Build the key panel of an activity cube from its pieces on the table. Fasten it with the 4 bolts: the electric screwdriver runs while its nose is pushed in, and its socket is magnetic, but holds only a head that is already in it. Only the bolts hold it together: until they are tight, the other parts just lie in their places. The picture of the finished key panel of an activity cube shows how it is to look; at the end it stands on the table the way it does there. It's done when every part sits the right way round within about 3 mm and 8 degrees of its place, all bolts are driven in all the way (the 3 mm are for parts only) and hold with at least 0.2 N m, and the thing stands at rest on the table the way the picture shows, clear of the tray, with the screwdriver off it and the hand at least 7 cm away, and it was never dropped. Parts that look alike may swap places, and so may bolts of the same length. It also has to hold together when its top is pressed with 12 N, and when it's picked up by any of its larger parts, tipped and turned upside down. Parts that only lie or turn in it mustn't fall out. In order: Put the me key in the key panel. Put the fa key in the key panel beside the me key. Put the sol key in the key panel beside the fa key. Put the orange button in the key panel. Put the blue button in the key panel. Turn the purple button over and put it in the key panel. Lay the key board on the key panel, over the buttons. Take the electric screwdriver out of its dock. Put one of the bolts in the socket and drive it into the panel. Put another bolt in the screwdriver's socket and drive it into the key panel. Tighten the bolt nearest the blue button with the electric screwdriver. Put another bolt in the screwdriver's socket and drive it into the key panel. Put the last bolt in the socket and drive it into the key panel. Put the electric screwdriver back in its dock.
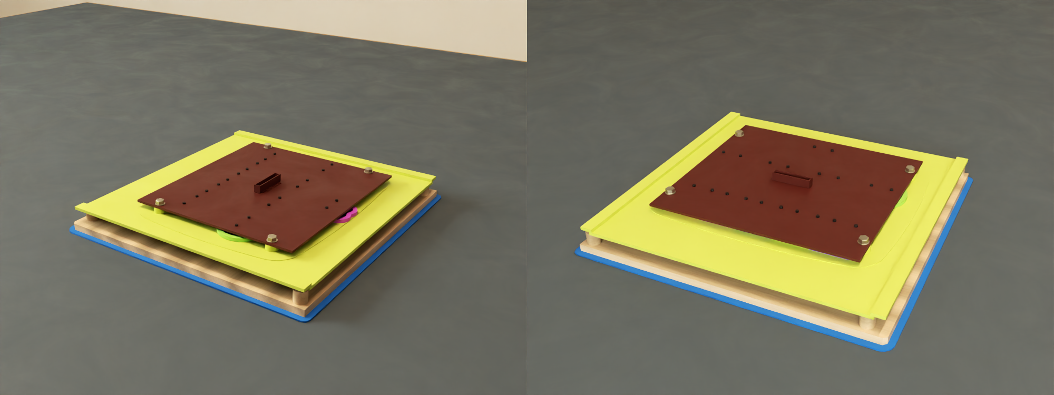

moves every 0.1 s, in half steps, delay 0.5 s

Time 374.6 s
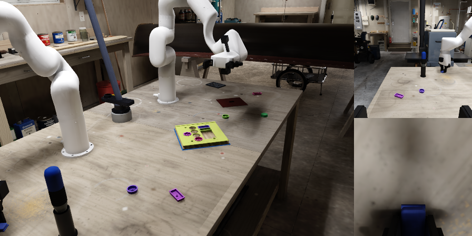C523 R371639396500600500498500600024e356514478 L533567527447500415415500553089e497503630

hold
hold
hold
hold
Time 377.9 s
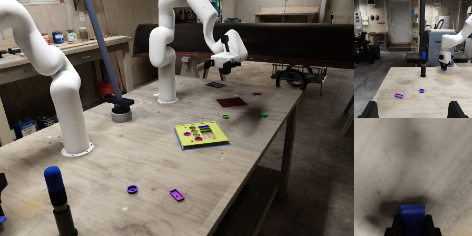C523 R372630397501600501499499600024e361510483 L533567527447500415415500553067e497503630

R549416536517504493500
R553422536518506492500
R562430535520508491500
R566438533520508491500
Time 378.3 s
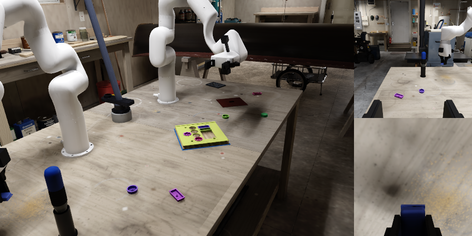C523 R379612402505600506502494600024e367505494 L533567527447500415415500553064e497503630

R577442529522506490500
R581452524522508490500
R589462522523508489500
R589474522523508489500
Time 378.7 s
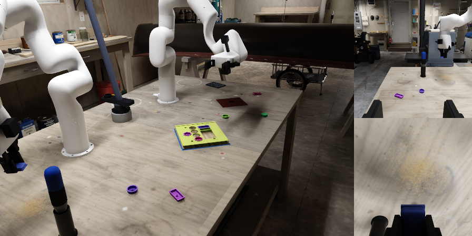C523 R390596410511598517505483598024e364506500 L533567527447500415415500553064e497503630

R595482528522508490500
R594486531522508490500e530494476
R596490537522508490500
R592494543523508491500
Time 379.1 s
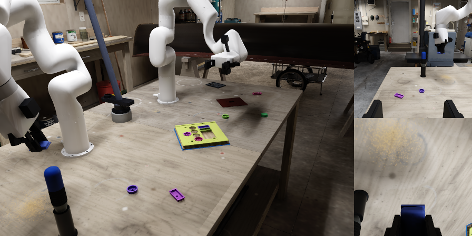C523 R408586415519593530509468594024e367505497 L533567527447500415415500553064e497503630

R587496549521506492500
R585498554520506491500
R585498562520506491500
R579498563521508492500
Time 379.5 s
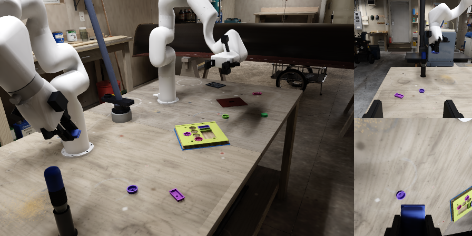C523 R428583422527586544511452587024e375503491 L533567527447500415415500553064e497503630

R578498570523506491500
R571500574521506492500
R568498581523506491500
R562496582524506493500
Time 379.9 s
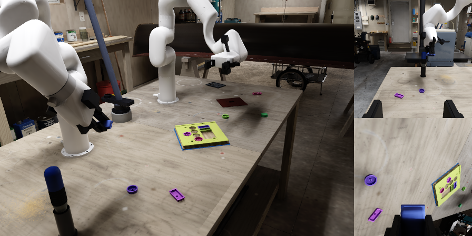C523 R446582433534577555512439578024e379502490 L533567527447500415415500553064e497503630

R558496587525508492500e482504497
R555496586525508492500
R555498586527506491500
R559498586527504491500
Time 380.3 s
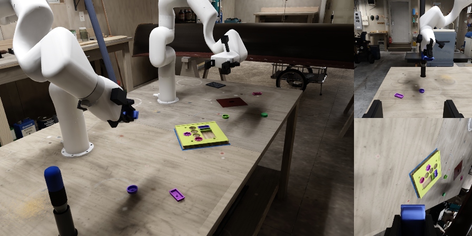C523 R462581449540565565511427567024e380502490 L533567527447500415415500553064e497503630

R562494575528506493500
R569490571528506493500
R575486565526504494500
R577480559526504494500
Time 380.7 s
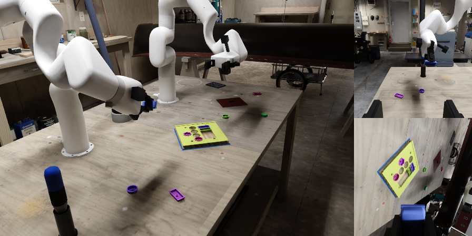C523 R475581468545549574509415551024e379503489 L533567527447500415415500553064e497503630

R577472557525504492500
R580470557525504492500
R580468557526504494500
R578464554526502494500
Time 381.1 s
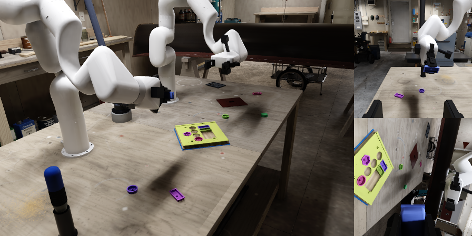C523 R489579484549532581507406533024e388501489 L533567527447500415415500553064e497503630

R571470554522502494500
R563476551518502494500
R548486546512502497500
R537492539
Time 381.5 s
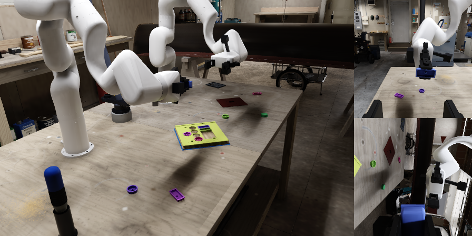C523 R506572496552514584503401514024e403502493 L533567527447500415415500553064e497503630

R523496528503502498500
R512498516
R504500507500500500500
R501500502
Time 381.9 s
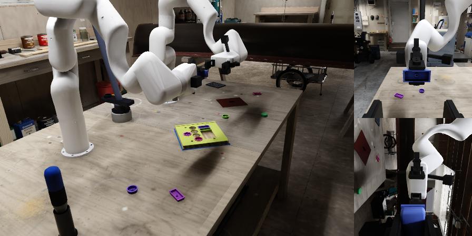C523 R519567507553501585500400501024e412503497 L533567527447500415415500553064e497503630

hold
R500500500
hold
hold
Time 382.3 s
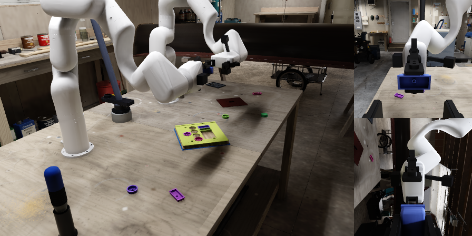C523 R523567511553500585500400500024e414504498 L533567527447500415415500553064e497503630

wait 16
L498500497
L490500487
L480502474500500500503
L472504461
L472506456
L472504461500500500495
L481502472
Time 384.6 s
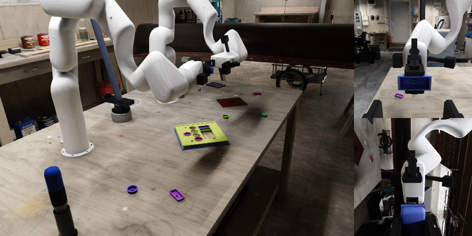C523 R523567511553500585500400500024e414504498 L533567526447500415415500553064e497503630

L488500484
L495500491
hold
hold
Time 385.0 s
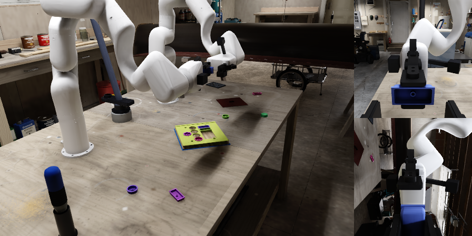C523 R523567511553500585500400500024e414504498 L527568518447500415415500553066e497504628

hold
hold
hold
hold
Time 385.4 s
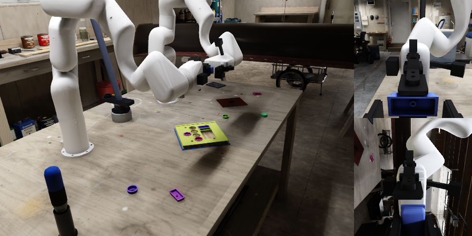C523 R523567511553500585500400500024e414504498 L525568515447500415415500553063e497504627

hold
hold
L500498500500500500481
hold
L500500500
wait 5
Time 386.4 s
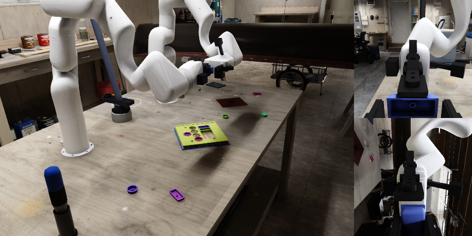C523 R523567511553500585500400500024e414504498 L525568515447500415415500553053e497504627

hold
hold
hold
hold
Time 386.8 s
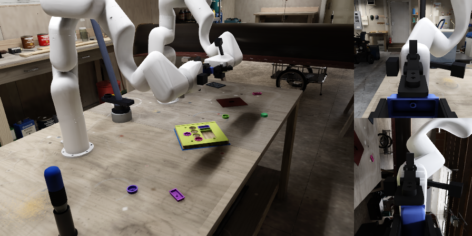C523 R523567511553500585500400500024e414504498 L525568515447500415415500553052e497504627

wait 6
R500500500500500500515
R500500500500500500512
hold
hold
hold
hold
hold
R497500495 L502500503
R493500488 L503500505
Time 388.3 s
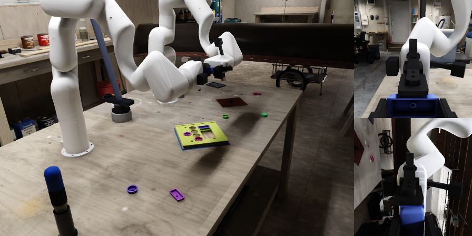C523 R523566511553500585499400500034e413504498 L525569515447500415415500553052e497504627

R486502476 L509500511
R477504465497500499505e499500498 L511500519
R471510447488498500500 L515500521
R469520435477498500500 L513500522
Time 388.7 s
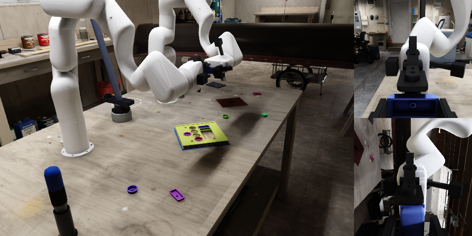C523 R523567511553500585500400500036e414504498 L525568515447500415415500553052e497504627

R470532425464496498500 L511500519
R473544423451494496503 L508500514
R475552417442490497500 L503500505
R474552416441488498503
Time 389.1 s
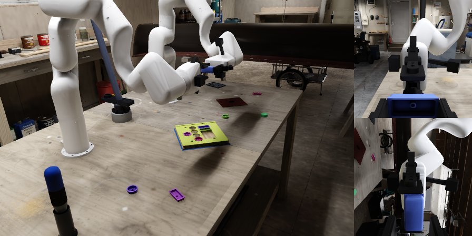C523 R519568505553501585499400502036e413504497 L527568518447500415415500553052e497504628

R473554414442486499500
R473554414440482500500
R474554416441480502500
R476552415444478503506e521506508
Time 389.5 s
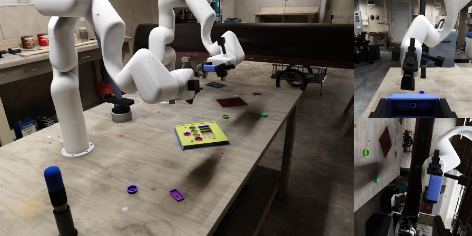C523 R513575489551525582497405530044e411503495 L529568522447500415415500553052e497503629

R474554416446476506500
R472552417444472507503
R472552417445470509500
R474552416449470511503
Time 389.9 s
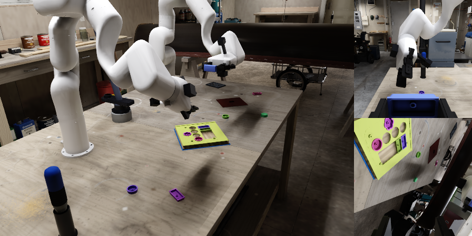C523 R507587471543558570490426567047e413504495 L529568522447500415415500553052e497503629

R474554416451468515500e546518519
R472552412450468518500
R474552420455468517500
R476550424459470517503
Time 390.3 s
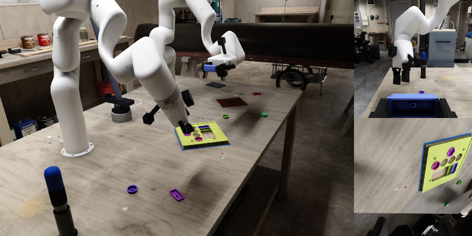C523 R501598452529583548477457588056e418505496 L529568522447500415415500553052e497503629

R482544446469476514500
R487540461478484510500
R492532479488492507500e525518511
R497522495
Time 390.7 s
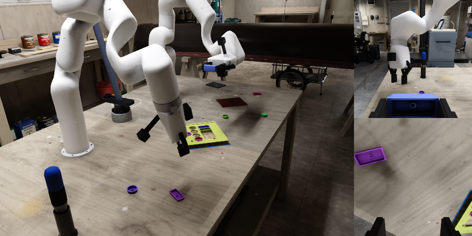C523 R495609434512597520459486590059e428510499 L529568522447500415415500553052e497503629

R503508501
R499504498
hold
hold
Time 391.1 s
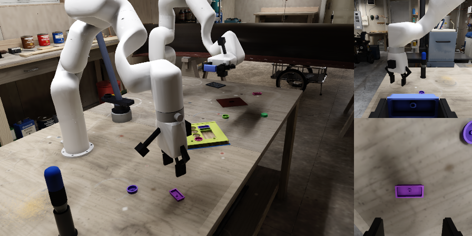C523 R491619423500600501446499584062e435514501 L529568522447500415415500553052e497503629

hold
hold
hold
hold
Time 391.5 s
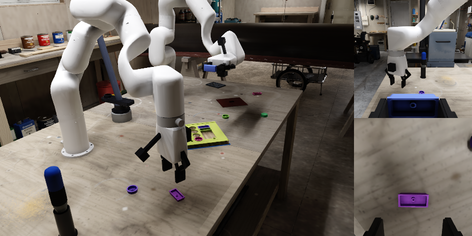C523 R491620422500600500446500584062e435514501 L529568522447500415415500553052e497503629

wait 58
L500502500505500504500
L500506500512498509500
L497514499523498516500
L497520499533496525500
L497526499542494529500
L497528499547494533500
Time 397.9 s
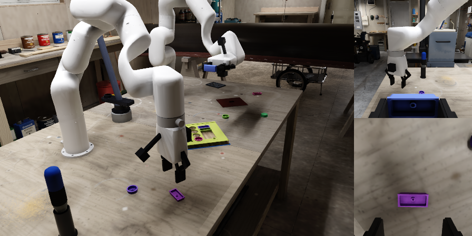C523 R491620423500600501446500584062e435514501 L529569522447501415415497553052e497503629

L495530499551492535500
L497530499551488535500
L497528499550484533500
L498532501550482533500
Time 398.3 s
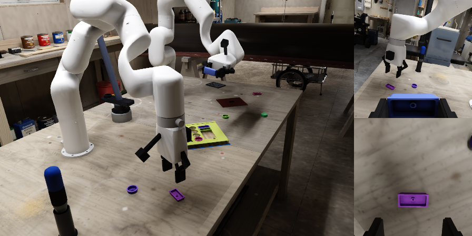C523 R491620423500600501446500584062e435514501 L529572522449511415416472547052e495503629

L497532499550480533500
L498532501550478533500
L497528499549476532500
L497530499548474530500
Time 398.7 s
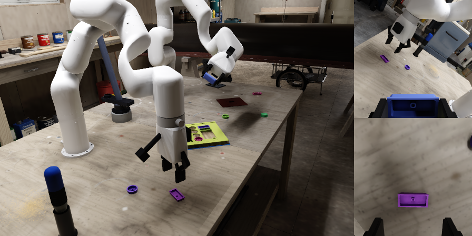C523 R491620423500600501446500584062e435514501 L528580522451530418427434520052e492502630

L497530499548470530500
L498532501546468531500
L496530500545466529500
L498532501546464527500
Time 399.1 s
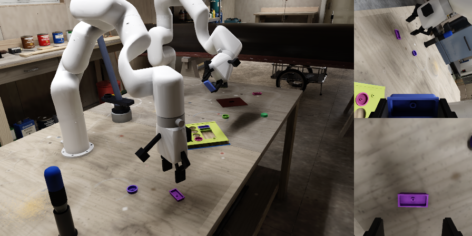C523 R491620423500600501446500584062e435514501 L528586522453545424443419487052e490502630

L498530501545462525500
L498530501544462523500
L498528501540460521500
L498530501540456521500
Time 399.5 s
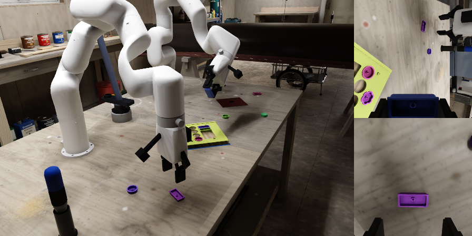C523 R491620423500600501446500584062e435514501 L527592522458559431470419449052e490502629

L498532501539454519500
L498532501541454518500
L497528499540452516500
L497528499536450514500
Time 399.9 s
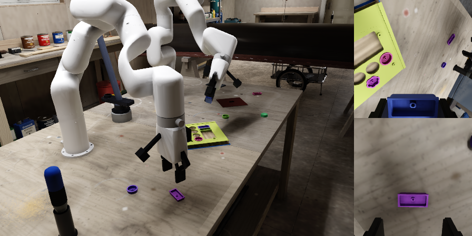C523 R491620423500600501446500584062e435514501 L527599522464573441502438422052e490502628

L498530501535448512500
L499530503534448510500
L498528501533448509500
L498530501532446507500
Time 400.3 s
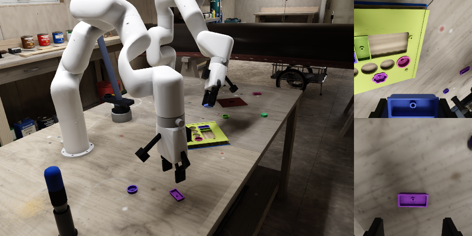C523 R491620423500600501446500584062e435514501 L527605522472584453537464414052e491503625

L498530501530444503500
L497528499529442502500
L498530501528442500500
L499530503527442498500
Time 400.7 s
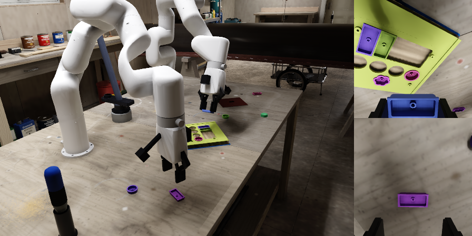C523 R491620423500600501446500584062e435514501 L526611522480592466569489429052e493504622

L498528501524444498500
L497530502523442496500
L499532503521448492500
L498534501517458493500
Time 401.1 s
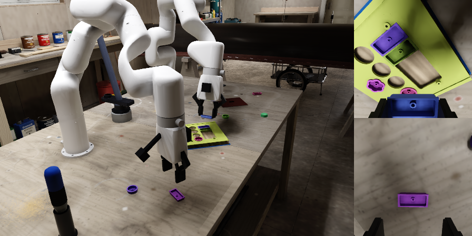C523 R491620423500600501446500584062e435514501 L526618522489597480593503463052e494506617

L498534501511472496500
L500532500506484499500
L500526500
L500518500502498499500
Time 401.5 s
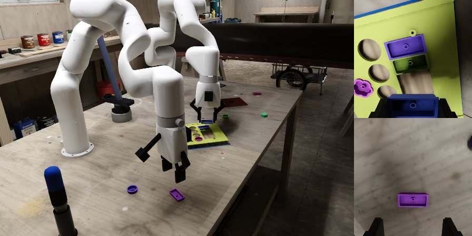C523 R491620423500600501446500584062e435514501 L525624523497600494600503503052e494508610

hold
L497502499500500500500
L500500500
hold
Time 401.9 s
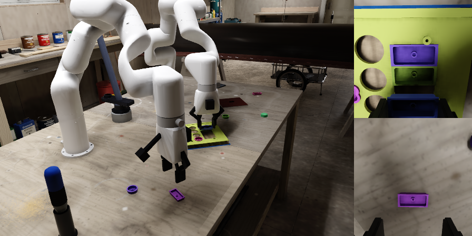C523 R491620423500600501446500584062e435514501 L525631523499600500599501517052e495511605

hold
hold
hold
hold
hold
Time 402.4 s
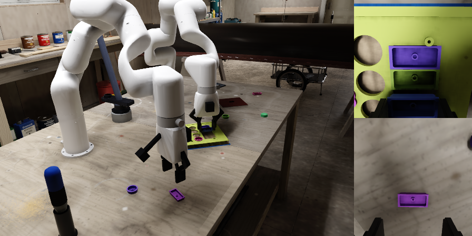C523 R491620423500600501446500584062e435514501 L525632523500600500598500517052e495512604

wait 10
L500504500
L502506499
L502508499
L502506499
hold
hold
hold
hold
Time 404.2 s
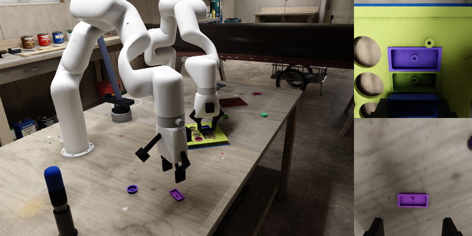C523 R491620423500600501446500584062e435514501 L525633523500600500598500517052e496512604

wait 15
L502500499
hold
L502500499
hold
hold
hold
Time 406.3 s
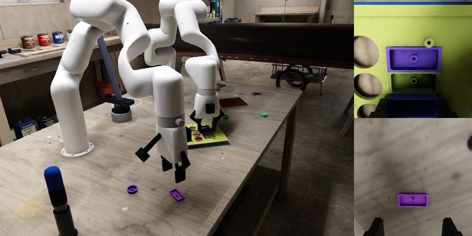C523 R491620423500600501446500584062e435514501 L525634523500600500599500517052e496512603

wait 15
L500502500
L500506500
hold
L500504500
hold
hold
hold
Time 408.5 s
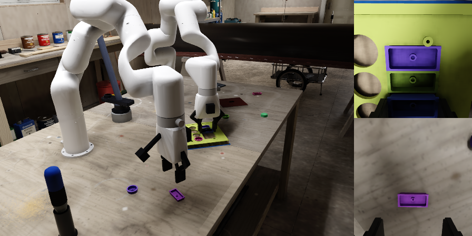C523 R491620423500600501446500584062e435514501 L526634523500600500598500517052e496512603

hold
hold
hold
hold
hold
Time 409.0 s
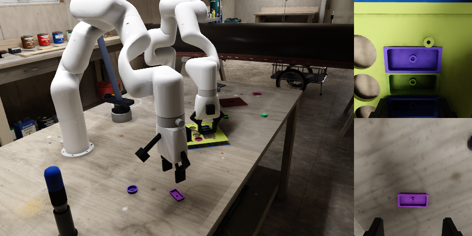C523 R491620423500600501446500584062e435514501 L526635523500600500598500517052e496513603

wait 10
L499500503
L500500504
L500500504
L501502502
hold
hold
hold
hold
hold
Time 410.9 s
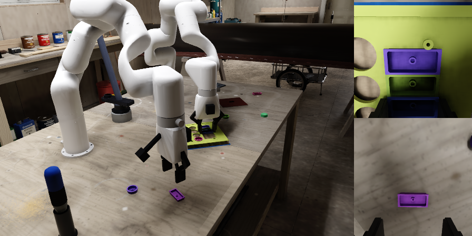C523 R491620423500600501446500584062e435514501 L526635523500600500599500517052e496512603

L500500500500500500514
L500500500500500500504
hold
hold
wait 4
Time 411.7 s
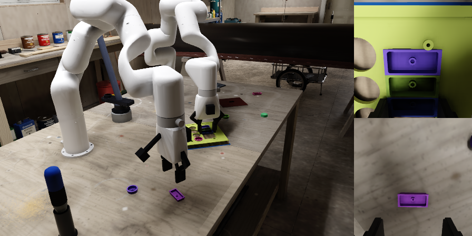C523 R491620423500600501446500584062e435514501 L526635523500600500598500517058e496513603

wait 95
R500498500
R500492500 L500494500
R500482500 L501488502
R502466499 L506476506
R502454499 L510472517
R502450499 L524470533
